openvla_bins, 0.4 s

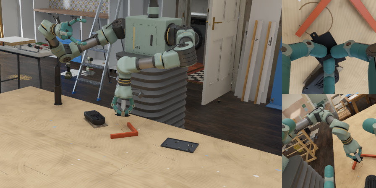R -303 -301 1820, 81 19 -55, -31 94 -14, 110, tips 0 -63 146, 55 32 147, -55 32 146. L -88 100 1765, -7 96 27, 6 27 -96, 8, tips 0 12 132, 11 -6 133, -11 -6 132. Base. Camera 689, 3 -96 -29

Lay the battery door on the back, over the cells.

128 128 128 128 128 128 197 128 128 128 128 128 128 128 128 128 81 120 152 118 221 157 7 128 128 128 128 128 128 128 128 128 128 128 128
